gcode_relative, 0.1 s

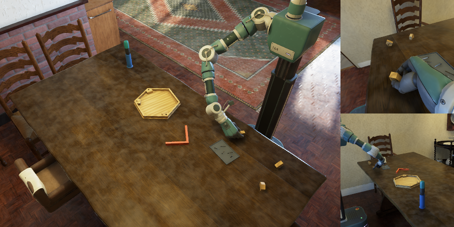R 403 57 786, -59 39 -71, 55 84 -1, 5, tips 15 33 124, 15 61 125, 7 44 66, -10 41 58, -21 40 53. Base. Camera 1363 521 2011, -46 -51 -72, -73 68 -2

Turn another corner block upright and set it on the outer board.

G91 G1 X0.1 Y-0.1 Z6.8 A0.0 B0.0 C0.0 S0.0
